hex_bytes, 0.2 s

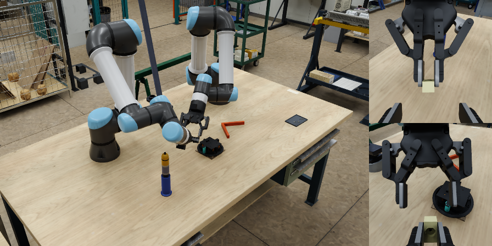R 18 911 1358, 23 62 75, 95 3 -31, 16. L 34 916 1421, -23 62 -75, -96 -1 29, 70. Camera 1067, 0 52 85, 100 0 0

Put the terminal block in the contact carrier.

84E84387A7C97219FAE277B479F6C68077C97AF2D8
